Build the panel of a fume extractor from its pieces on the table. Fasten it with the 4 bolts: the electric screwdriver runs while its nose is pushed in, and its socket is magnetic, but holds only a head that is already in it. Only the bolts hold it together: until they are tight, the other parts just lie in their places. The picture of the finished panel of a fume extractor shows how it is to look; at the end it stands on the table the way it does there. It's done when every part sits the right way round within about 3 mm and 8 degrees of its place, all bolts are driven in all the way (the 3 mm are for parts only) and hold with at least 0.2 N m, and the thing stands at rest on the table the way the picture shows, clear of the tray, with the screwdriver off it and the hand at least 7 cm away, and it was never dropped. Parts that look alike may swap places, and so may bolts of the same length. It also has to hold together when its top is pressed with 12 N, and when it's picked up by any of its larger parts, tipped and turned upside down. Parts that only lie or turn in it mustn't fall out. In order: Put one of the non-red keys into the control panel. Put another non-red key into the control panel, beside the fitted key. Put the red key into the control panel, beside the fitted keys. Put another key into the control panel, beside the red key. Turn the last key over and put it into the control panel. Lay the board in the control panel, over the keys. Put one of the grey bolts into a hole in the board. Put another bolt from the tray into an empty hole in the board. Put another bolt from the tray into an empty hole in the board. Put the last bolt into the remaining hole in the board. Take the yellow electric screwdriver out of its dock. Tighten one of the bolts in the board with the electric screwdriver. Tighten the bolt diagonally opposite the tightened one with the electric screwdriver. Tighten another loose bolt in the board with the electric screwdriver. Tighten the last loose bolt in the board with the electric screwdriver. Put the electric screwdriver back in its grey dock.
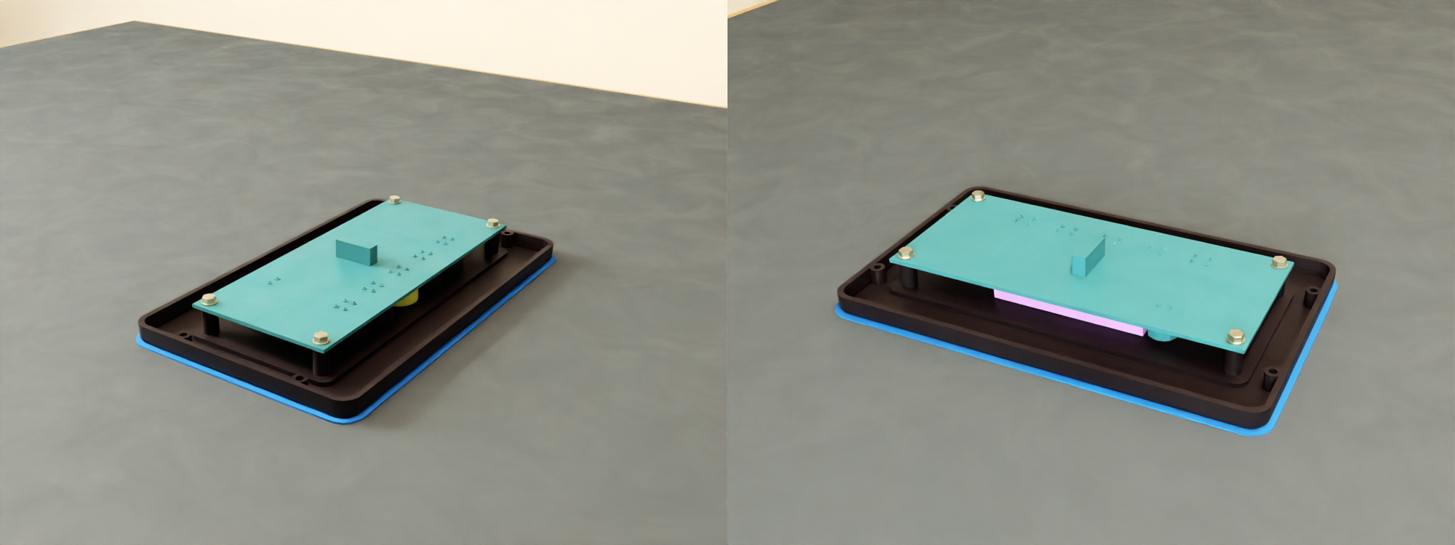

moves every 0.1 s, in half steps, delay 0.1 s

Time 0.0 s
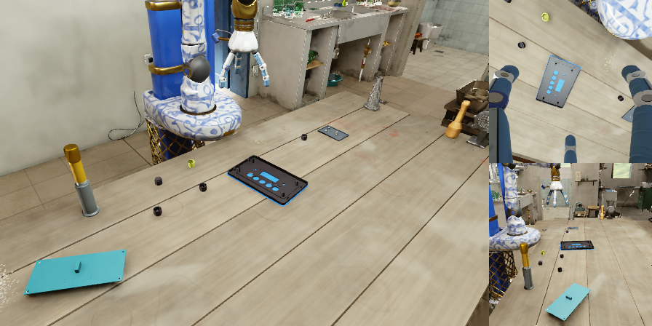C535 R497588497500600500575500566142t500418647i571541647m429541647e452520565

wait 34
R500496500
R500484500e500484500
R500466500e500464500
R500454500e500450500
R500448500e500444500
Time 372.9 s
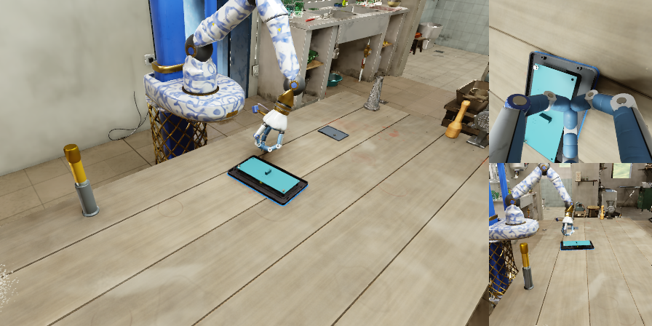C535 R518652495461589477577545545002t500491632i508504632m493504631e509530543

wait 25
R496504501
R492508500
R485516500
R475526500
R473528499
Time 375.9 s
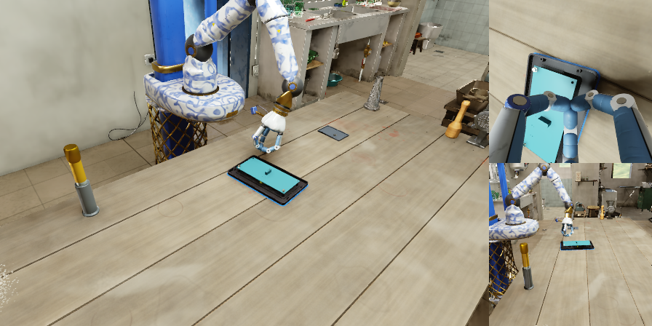C535 R516654495461589477577545545002t500491632i508504632m493504631e509530543

R478524498
R486518499
R494512499i499499499
hold
hold
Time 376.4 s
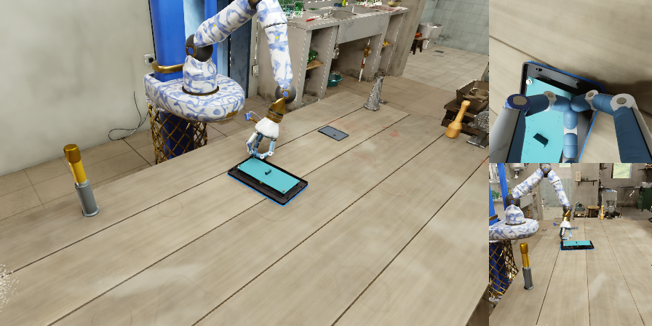C535 R511660495461589477577545545002t500491632i508504632m493504631e511533541

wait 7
R498502500
R498504501
hold
R500502500m501499499
R500504500
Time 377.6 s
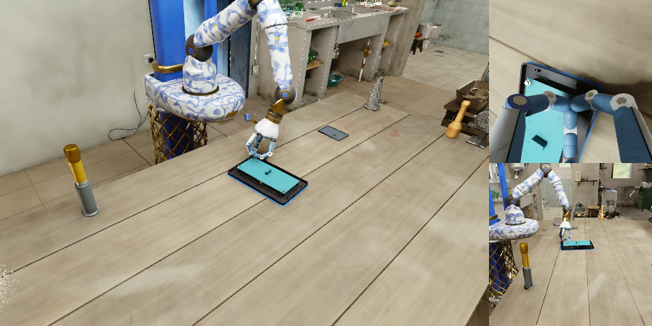C535 R511661495461589477577545545001t500491632i508504632m493504631e511533541

R500504502
Ri499500500
hold
hold
hold
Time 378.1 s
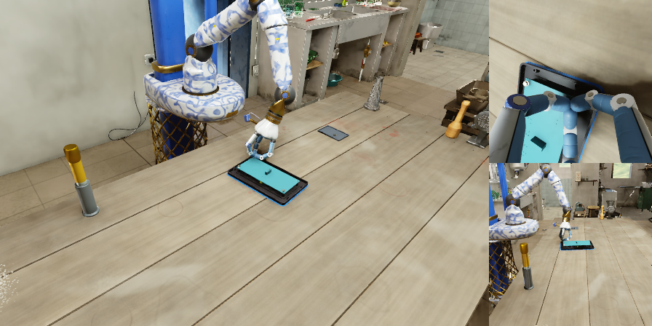C535 R511661495461589477577545545001t500491632i508504632m493504631e511534541

hold
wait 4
Ri499499500
hold
R502498500
hold
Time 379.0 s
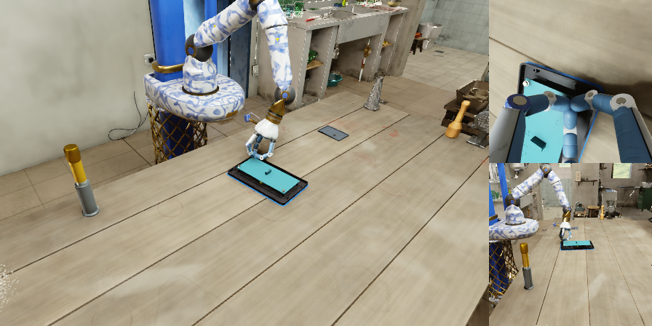C535 R511661495461589477577545545001t500491632i508504632m493504631e511534541

R502500500m502500499
hold
R501500502
R502500500502500499500t500502499i498499498m501499499
R500500500504500493500
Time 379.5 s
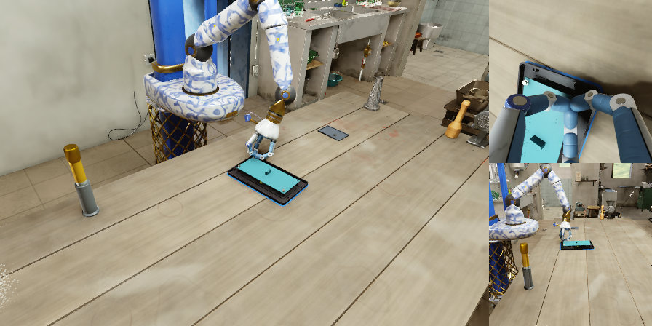C535 R511661496461589477577545545001t500492632i508504632m493504632e512534541

R499498498507500487500i498500499m501499499
R496498499511500482500
R496500499514500479500
R494500499514500479500
R497498497514500479500
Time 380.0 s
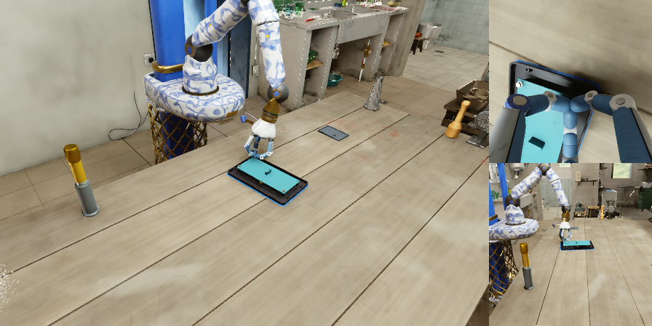C535 R511661496472595484581532548001t500492632i507504632m493504632e504530536

R497498497514500479500
R495498497514502477500
R494500499512500478500
R496500499508500485500
hold
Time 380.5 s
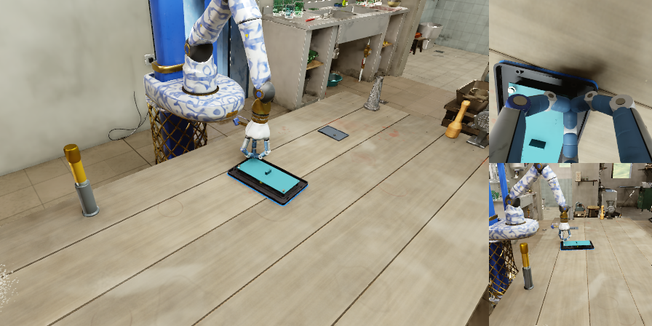C535 R510661495493600496586508551000t500492632i507504632m493504632e490527526

hold
hold
hold
hold
hold
hold
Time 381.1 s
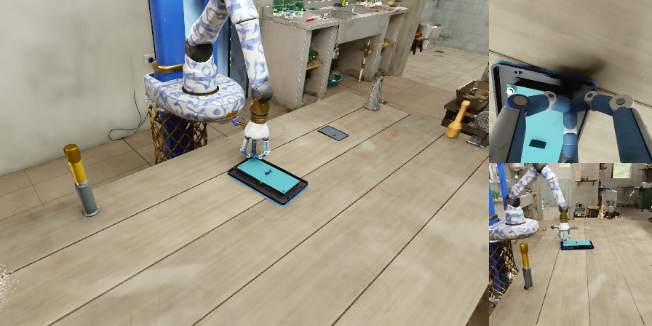C535 R511661495494600497586507550000t500492632i507504632m493504632e487527525

hold
R498502500503500497500
R498504500503500495500
R497504497503500495500
R500504498503500495500
R500504498503500495500
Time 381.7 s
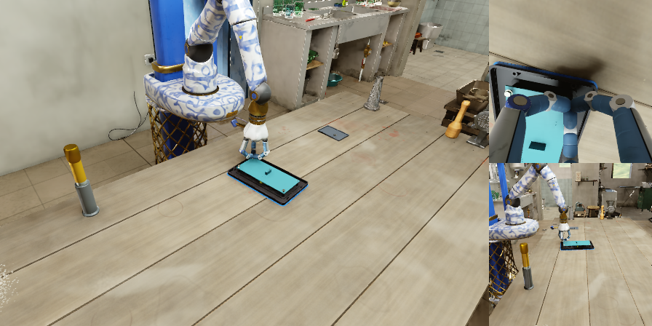C535 R510662495497600499586503551000t500492632i507504632m493504632e485527523

hold
R500500500500500498500t500498500i502501500m499501500
Rt500494501i505502501m496503501
Rt500493501i506503501m494504501
hold
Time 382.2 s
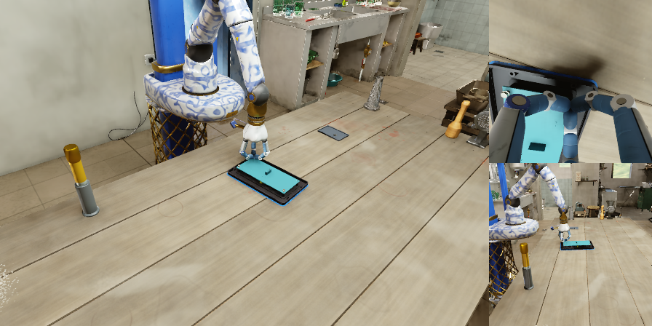C535 R511662495500600500586500551004t500490632i508505632m492505632e483528521

hold
hold
hold
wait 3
R498496500
R498490500
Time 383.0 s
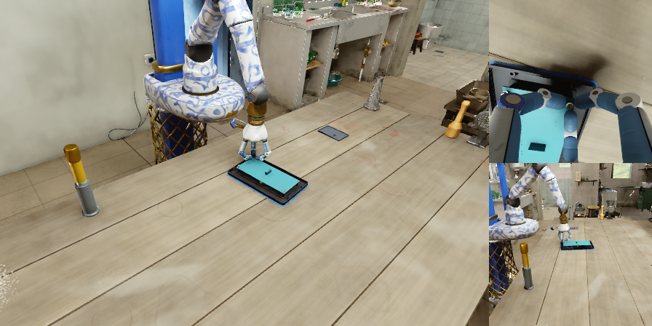C535 R510662495500600500586500551014t500485633i513507633m487508633e483528521

R500482498
R505472495
R510462494
R512460493
R513460491
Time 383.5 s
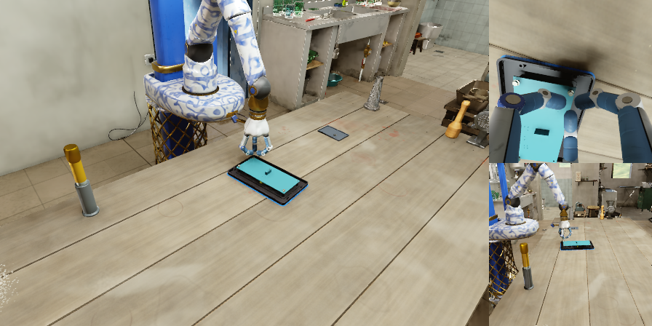C535 R511656494500600500586500551014t500485633i513507633m487508633e480524523

R510464492
R507474496
R503484497
hold
hold
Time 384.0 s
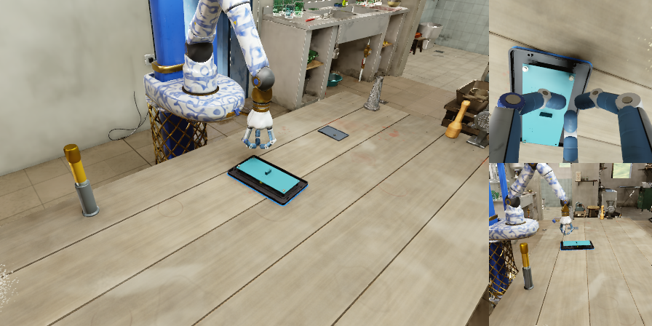C535 R514648492500600500586500551014t500485633i513507633m487508633e478521527

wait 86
Rm501499500
R507500504500504500500
R514500510500510500500t500501500
R528500519500522500500
R546500530500534500500
